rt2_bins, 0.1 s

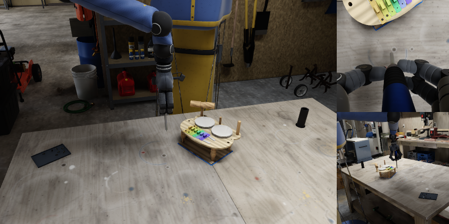R 680 50 224, 5 3 -100, 91 41 6, 14, tips 0 -20 158, 15 16 160, -15 16 160. Base. Camera 1640 344 793, -83 -24 -50, -28 96 0

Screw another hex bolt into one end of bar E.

0 121 143 131 126 128 141 254 128 128 128 128 128 128 128 128 128 128 128 128
